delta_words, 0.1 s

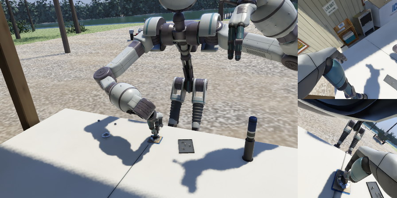R -6 639 1003, 3 100 6, 51 -7 86, 0, tips 22 47 153, 24 70 155, 9 56 79. L 319 167 798, 0 100 0, 43 0 90, 119, tips 21 14 152, 30 -130 154, 6 -130 154. Base. Camera 675, -3 39 92, 100 8 0

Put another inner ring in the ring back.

R left 1 down 1 near 2t501509497i501492497m500500500 L right 0 B500500500
